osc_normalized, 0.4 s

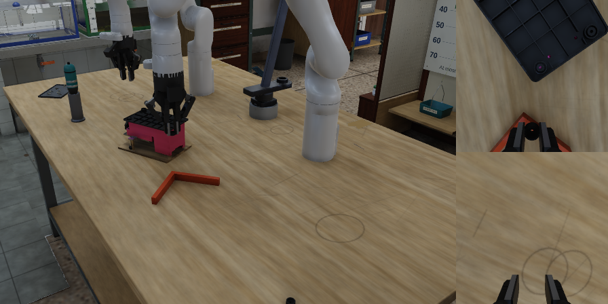R 336 -393 109, -1 0 -100, 49 -87 0, 28. L 447 178 135, 0 0 -100, -98 17 0, 15. Camera 906 1118 586, -50 -74 -46, -83 56 0

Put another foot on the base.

[-0.170, -0.539, -0.063, 0.001, -0.007, 0.065, 0.33, -0.109, -0.313, 0.069, 0.000, 0.000, 0.000, 1.00]
